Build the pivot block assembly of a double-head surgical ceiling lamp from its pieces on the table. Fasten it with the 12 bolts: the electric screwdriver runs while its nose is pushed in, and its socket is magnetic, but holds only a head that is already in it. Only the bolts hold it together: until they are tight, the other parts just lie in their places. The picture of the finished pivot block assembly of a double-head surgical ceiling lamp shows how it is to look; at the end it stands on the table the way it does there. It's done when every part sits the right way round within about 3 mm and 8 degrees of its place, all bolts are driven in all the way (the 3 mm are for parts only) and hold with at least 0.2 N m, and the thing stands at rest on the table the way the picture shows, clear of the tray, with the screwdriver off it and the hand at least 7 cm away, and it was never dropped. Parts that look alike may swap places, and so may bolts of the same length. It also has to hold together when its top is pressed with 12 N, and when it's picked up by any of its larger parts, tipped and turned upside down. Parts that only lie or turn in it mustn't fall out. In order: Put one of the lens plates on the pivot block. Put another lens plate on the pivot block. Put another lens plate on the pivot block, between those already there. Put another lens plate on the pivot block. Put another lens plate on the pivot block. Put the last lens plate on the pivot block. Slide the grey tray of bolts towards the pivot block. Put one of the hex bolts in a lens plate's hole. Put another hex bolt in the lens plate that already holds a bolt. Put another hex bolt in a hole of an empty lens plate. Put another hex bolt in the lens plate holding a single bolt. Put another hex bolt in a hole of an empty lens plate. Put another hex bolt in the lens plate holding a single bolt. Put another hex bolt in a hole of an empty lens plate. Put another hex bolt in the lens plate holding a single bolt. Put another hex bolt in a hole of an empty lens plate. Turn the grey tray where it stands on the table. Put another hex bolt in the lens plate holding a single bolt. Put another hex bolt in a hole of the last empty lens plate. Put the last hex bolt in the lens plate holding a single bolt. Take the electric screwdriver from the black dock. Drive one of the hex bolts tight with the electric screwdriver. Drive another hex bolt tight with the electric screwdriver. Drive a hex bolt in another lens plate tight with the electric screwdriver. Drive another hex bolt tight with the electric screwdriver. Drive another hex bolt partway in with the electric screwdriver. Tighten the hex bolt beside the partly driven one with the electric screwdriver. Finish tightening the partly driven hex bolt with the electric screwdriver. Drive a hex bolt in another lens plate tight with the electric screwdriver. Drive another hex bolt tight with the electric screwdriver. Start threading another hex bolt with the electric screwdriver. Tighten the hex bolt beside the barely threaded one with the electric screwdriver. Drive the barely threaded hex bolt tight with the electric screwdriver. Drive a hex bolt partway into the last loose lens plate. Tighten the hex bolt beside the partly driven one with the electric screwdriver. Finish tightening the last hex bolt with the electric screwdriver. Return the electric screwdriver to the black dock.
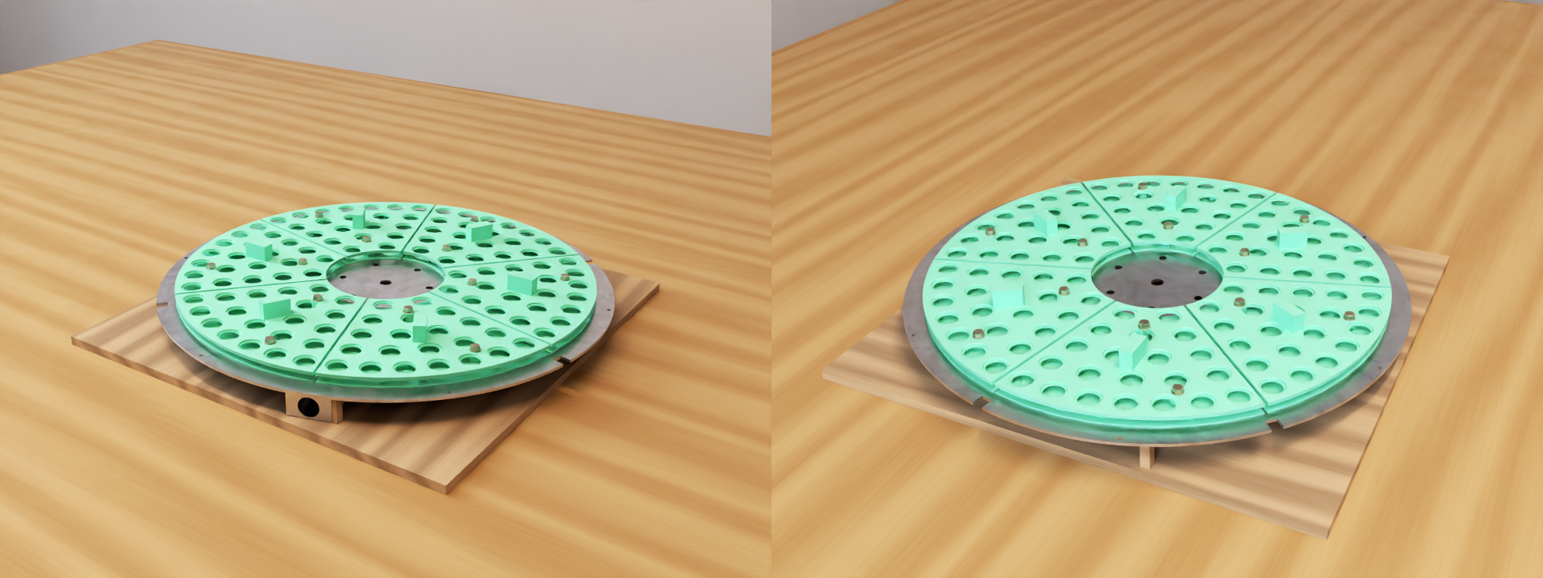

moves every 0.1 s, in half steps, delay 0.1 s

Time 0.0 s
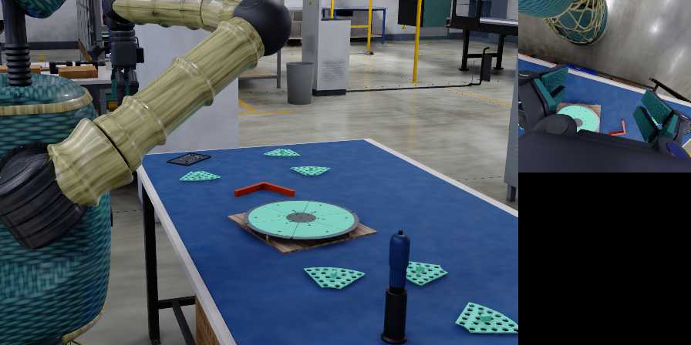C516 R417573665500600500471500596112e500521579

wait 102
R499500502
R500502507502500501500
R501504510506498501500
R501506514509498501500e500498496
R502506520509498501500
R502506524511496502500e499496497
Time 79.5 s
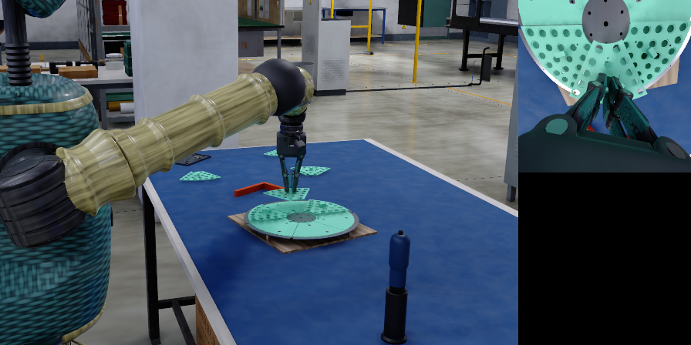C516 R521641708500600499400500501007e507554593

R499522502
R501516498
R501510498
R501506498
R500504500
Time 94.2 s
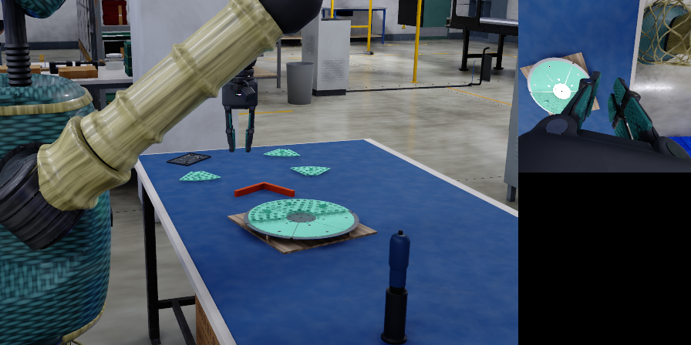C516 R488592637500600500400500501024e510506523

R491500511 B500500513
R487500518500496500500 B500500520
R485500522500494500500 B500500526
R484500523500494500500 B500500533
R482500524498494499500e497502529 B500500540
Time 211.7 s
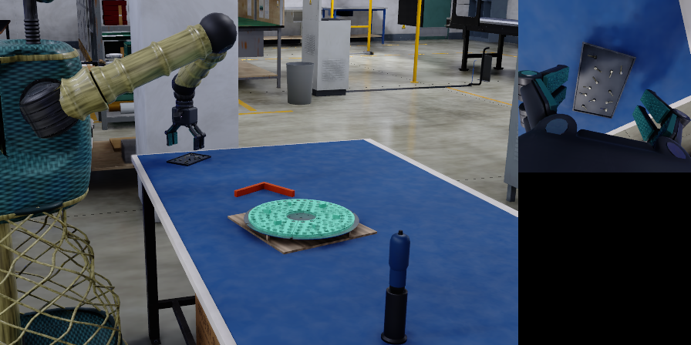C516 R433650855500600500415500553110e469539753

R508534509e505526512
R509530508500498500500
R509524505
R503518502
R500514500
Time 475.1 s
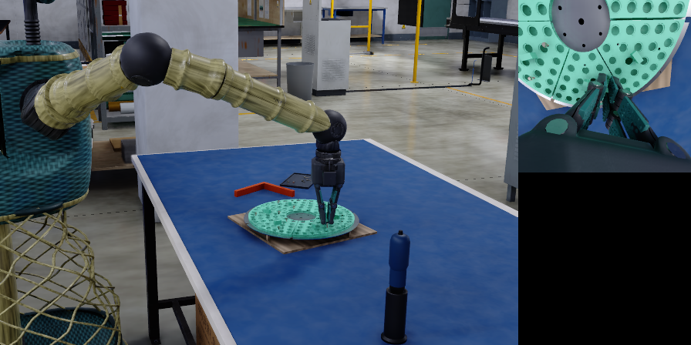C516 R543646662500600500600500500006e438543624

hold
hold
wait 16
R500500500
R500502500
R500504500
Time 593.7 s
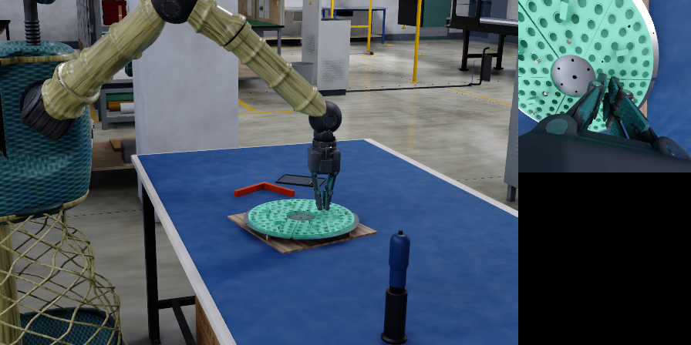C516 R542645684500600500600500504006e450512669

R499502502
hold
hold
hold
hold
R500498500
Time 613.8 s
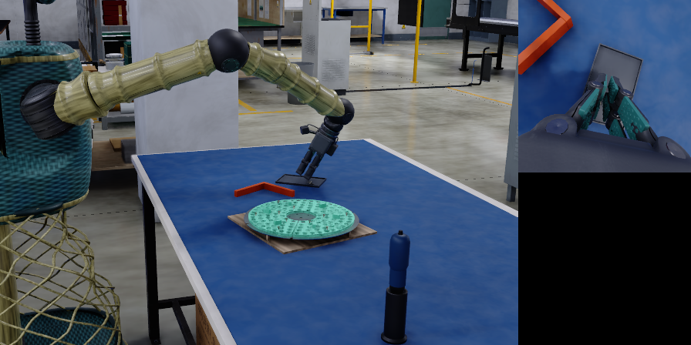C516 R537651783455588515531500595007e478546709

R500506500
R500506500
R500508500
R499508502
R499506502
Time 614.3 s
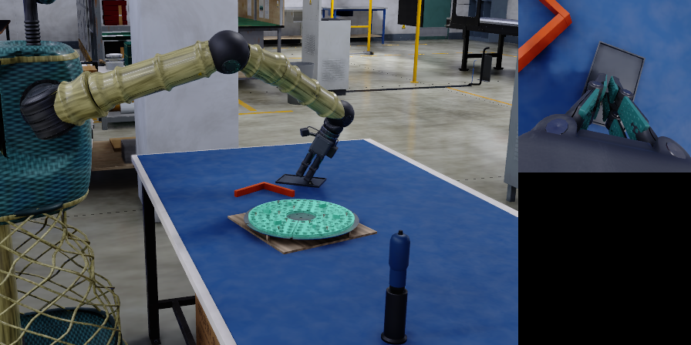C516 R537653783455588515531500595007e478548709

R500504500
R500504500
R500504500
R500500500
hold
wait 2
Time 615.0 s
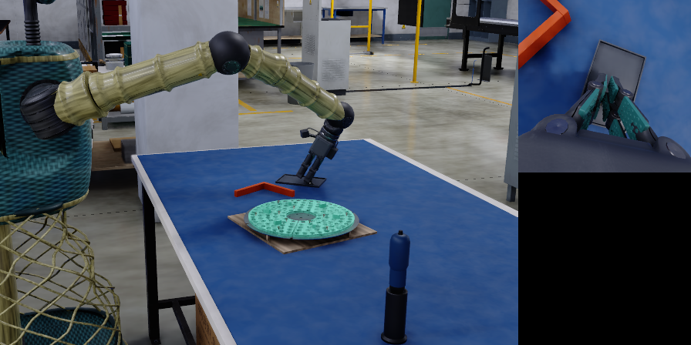C516 R537654783455588515531500595007e478548709

hold
hold
hold
R500500500500500500495
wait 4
R497498501
R497494501
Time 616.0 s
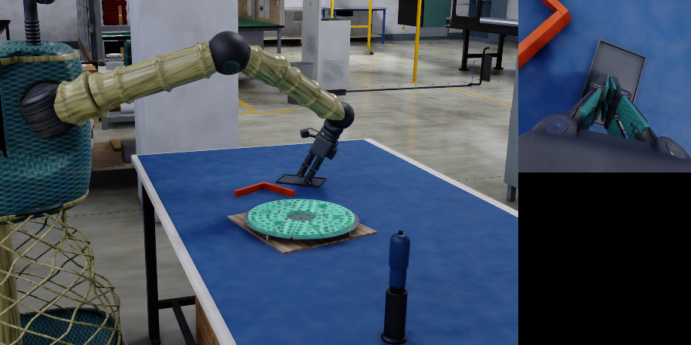C516 R537654783455588515531500595002e478548709

R500490500
R500488500
R499490502
R499492502
R500494500
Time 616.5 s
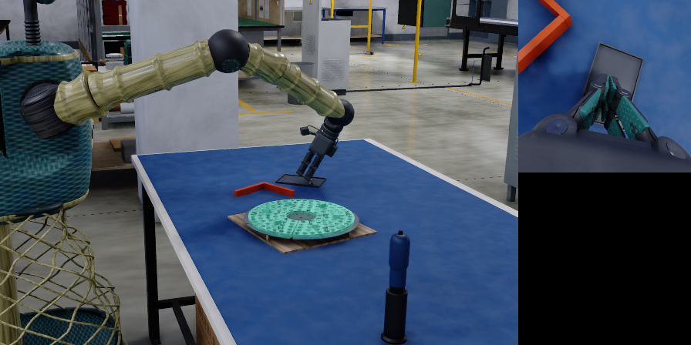C516 R537652783455588515531500595002e478546709

hold
hold
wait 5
R498500503501504498500
R496500507501512498500
R492498509500524500500
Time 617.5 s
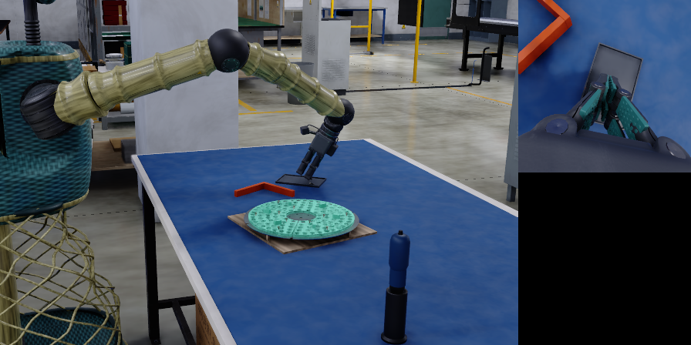C516 R537651783456588516533500594002e477545708

R490498513500538500500
R491500516502542501500
R492500514502538501500
R495502509500528500500
R495504504500514500500
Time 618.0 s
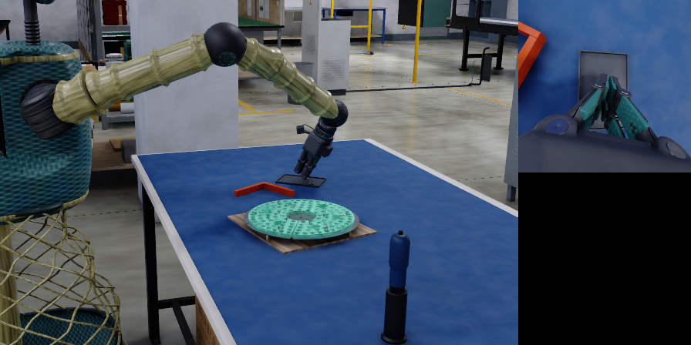C516 R535652787463588530562500579002e475540704

R498506503501506498500
R499508502e503508495
R500508500500500500500
R500506500
hold
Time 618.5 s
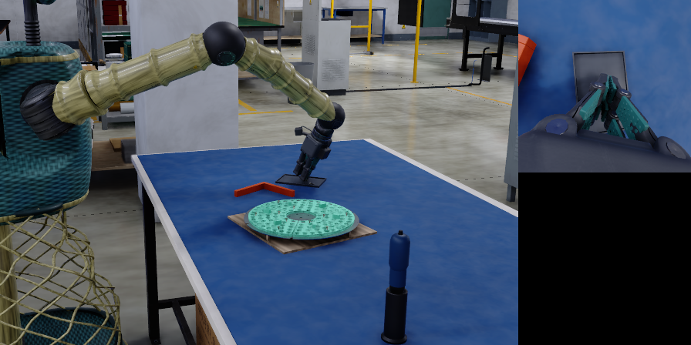C516 R535654787465588531565499576002e475542703

R499502502
R500502500500500500514
R500500500500500500503
R498498499
R497496501
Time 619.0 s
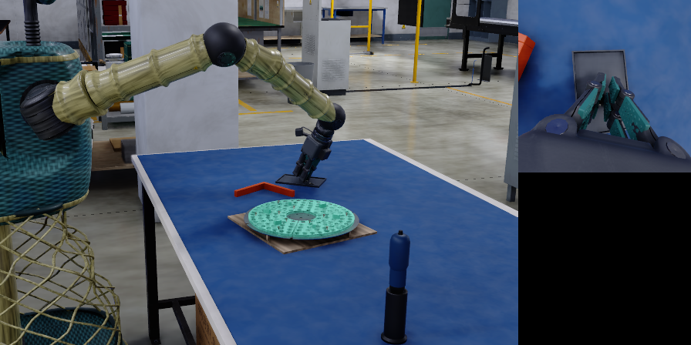C516 R535654787464588531565499576008e476542703

R499492502
hold
R500496500
R500494500
R500492500502500504500
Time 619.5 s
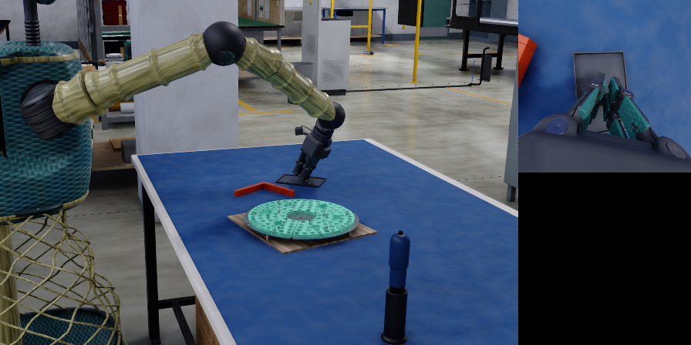C516 R535653787464588531565499576008e475541703

R501492498507500508500
R505492496513500517516
R508492493521500524500
R509492492528500532522
R509494492533500540500
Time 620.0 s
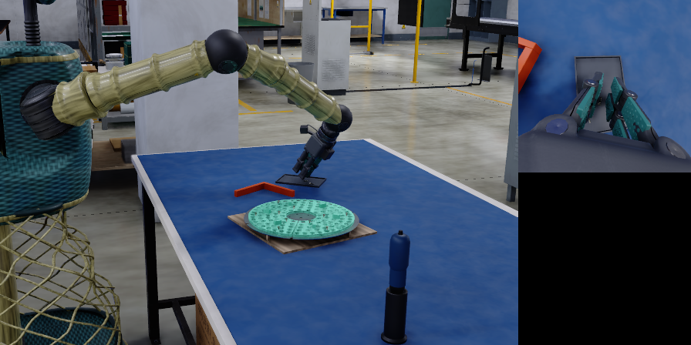C516 R536650786453578541565500576031e479552698

R512496491536500542507
R510500490538500543500
R508500491534500541503
R507500492529500533500
R506500497523500525500
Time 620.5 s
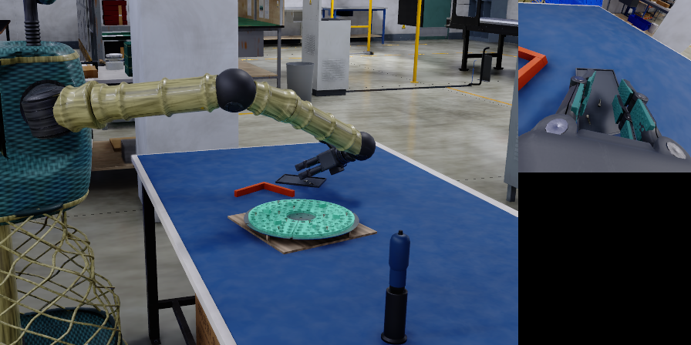C516 R539650783430540559565500576042e483577697

R504500498515500518500
R501500498507500511500
hold
R497498501502500501500
hold
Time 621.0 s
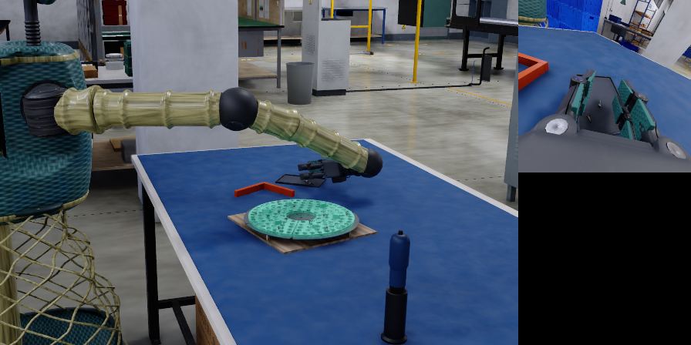C516 R540650782427527563565500576042e484584698

hold
hold
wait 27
R500500500500500500468
R499502502
R501502503500502500500
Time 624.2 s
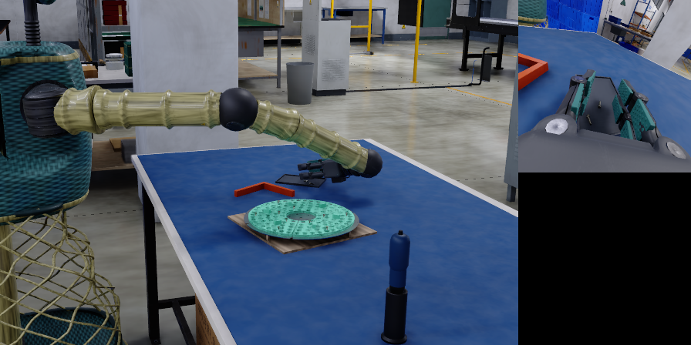C516 R540650783427526563565500576033e484584698

R501504503
R500504500
R499504502
R499504502
R499506502
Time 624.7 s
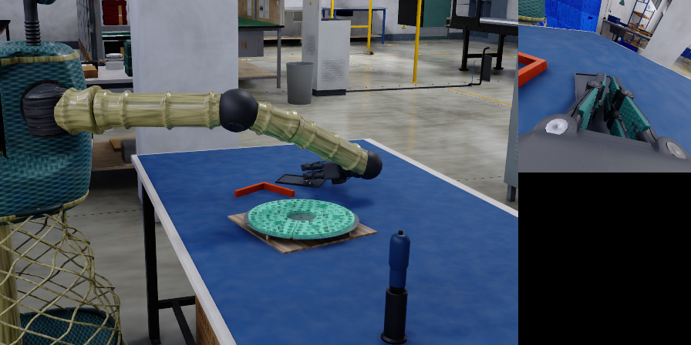C516 R540651783427526563566500575010e484585698

R500508500e499510495
R500508500
R500508500
R497508501
R500502500
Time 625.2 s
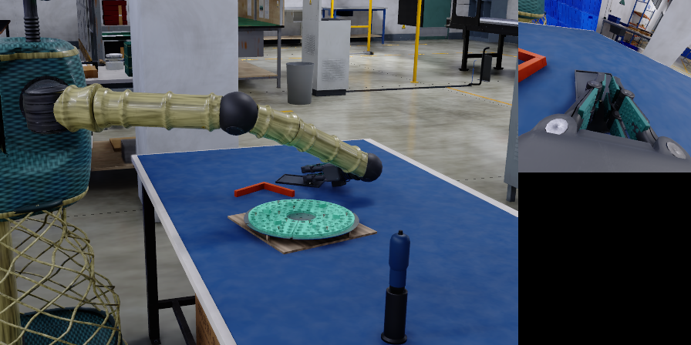C516 R540653783427526563566500575010e484587698

R499500502
hold
hold
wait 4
R500500500500500500495
R500500500500502500495
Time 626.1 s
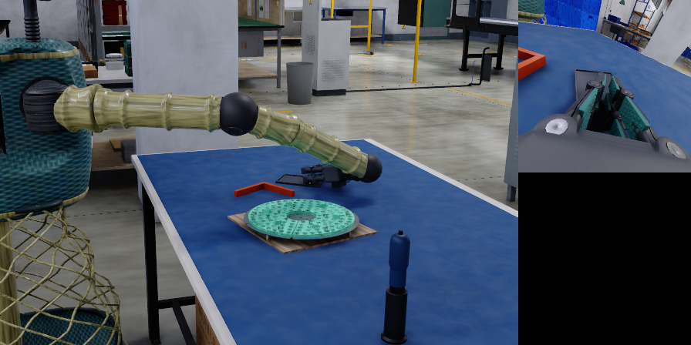C516 R540653783427526563566500575009e484587698

R500496500
hold
R499500502
R497500501
R497494501
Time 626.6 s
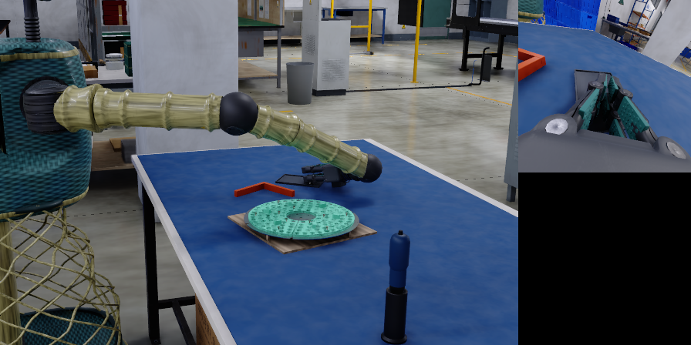C516 R540653783428526564566500575006e484587698

R500488500
R502484501
R499482502
R497480501
R498484499
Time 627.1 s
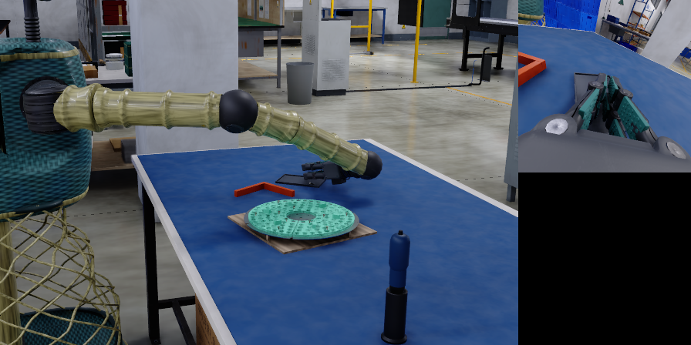C516 R540650783428526564566500575006e484584696

hold
R499498502
hold
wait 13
R500496500
R500492500
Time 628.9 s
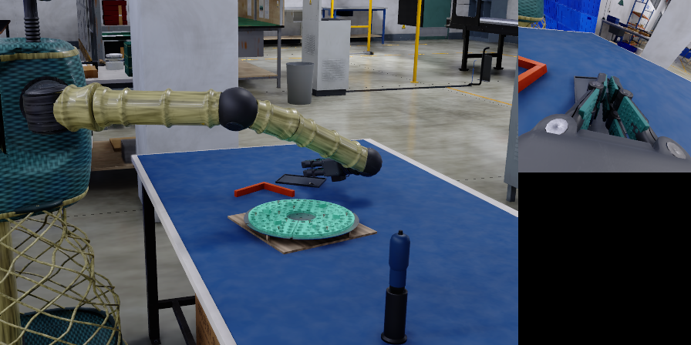C516 R540648783428526564566500575006e484583696

R499486502
R499478502
R501472498498500496500
R500468493496500495500
R498464483492500491500
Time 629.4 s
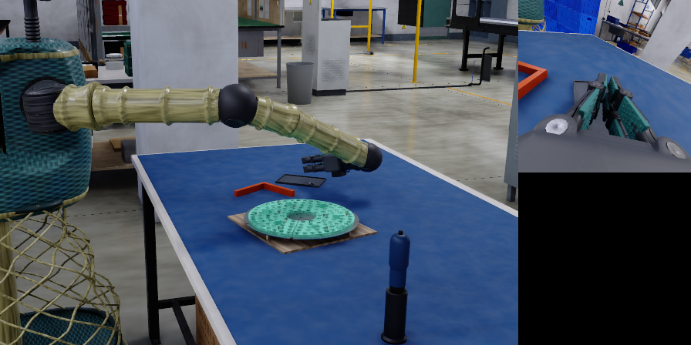C516 R540643783428528564566500575006e483578694

R497464473486500485500
R497466461481498477500
R496470454475498472500
R496478442470498464500e471408453
R494486434464498458500
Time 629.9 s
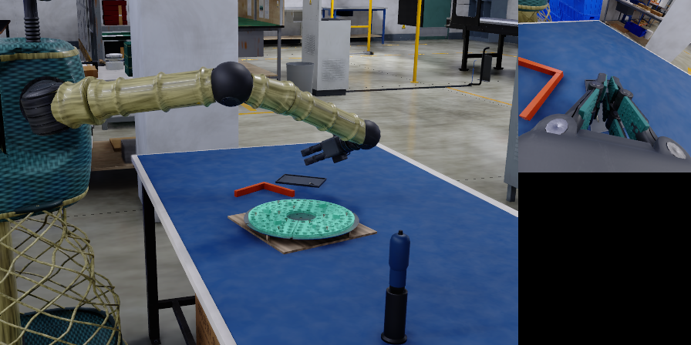C516 R539635773435551557566500575006e478558684

R495492425460498454500
R495494425460496454500
R494498423461494452500e451400469
R494502423461492452500
R494502418462492455500
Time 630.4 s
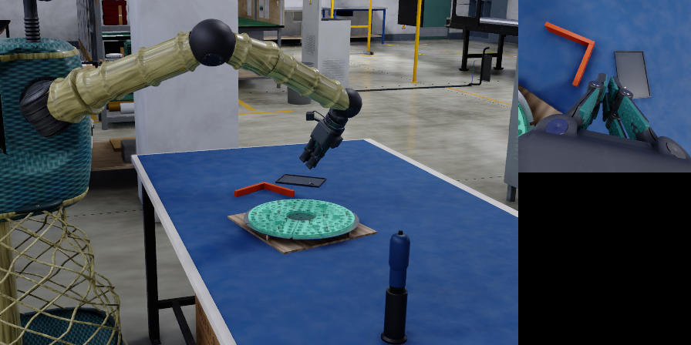C516 R538634753465589530563499577006e466531674

R495502416466492459500e450420487
R497504413472490465500
R502506409478490471500
R504508412484492479500e468468475
R504510421487492486500
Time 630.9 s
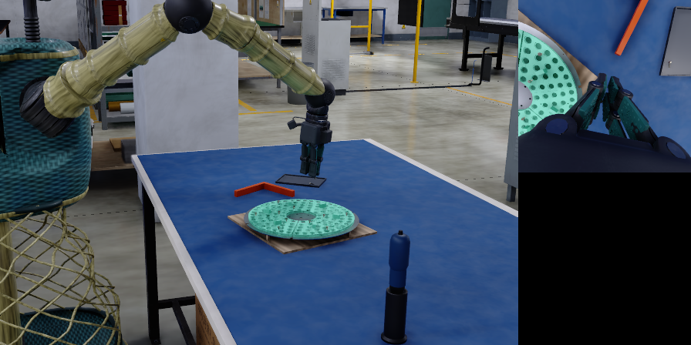C516 R538636729495600505556499583006e454515668

R503514430493494492500e486500469
R503518442498494496500
R504520456498496499500
R504522470
R500522484497498501500
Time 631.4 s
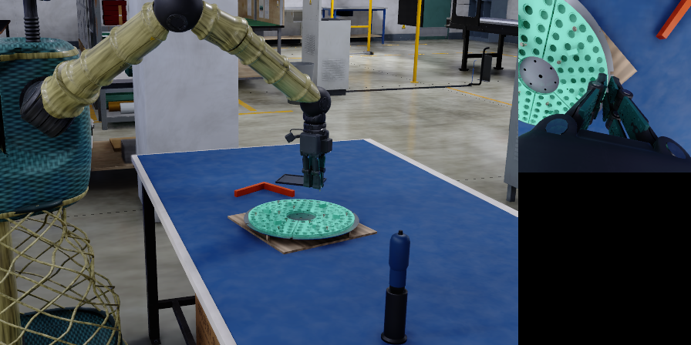C516 R539640713501600501552499585006e452517661

R499522495
R498518499500500500500e506512497
R499514502
R499508502
R499504502
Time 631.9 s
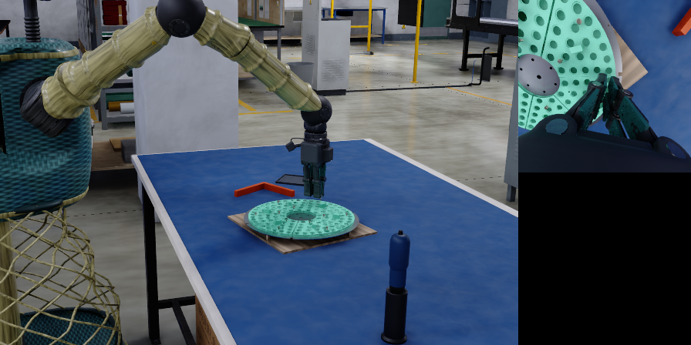C516 R539646711500600501552499586006e453519661

hold
hold
hold
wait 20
R501500503
R501502503
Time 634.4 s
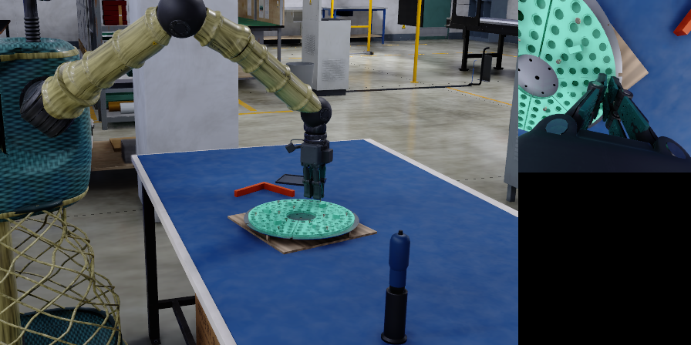C516 R539646711500600501552499586006e453519661

R501504503
R499504502
R499504502
hold
R500504500
